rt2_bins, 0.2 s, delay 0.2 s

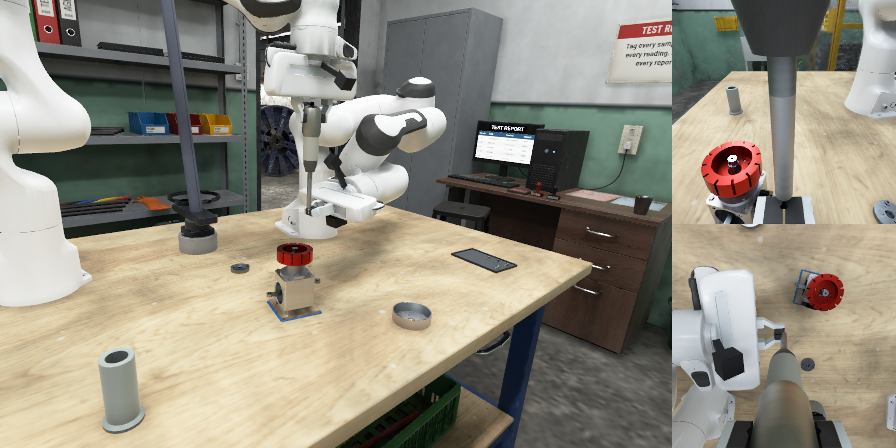R 367 94 370, 0 0 -100, 0 -100 0, 37. L 364 106 176, 0 -99 -16, -100 0 0, 2. Camera 1004 -402 389, -71 64 -28, 66 75 5

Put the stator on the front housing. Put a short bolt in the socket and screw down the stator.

0 128 128 128 128 128 128 255 128 128 128 128 128 128 202
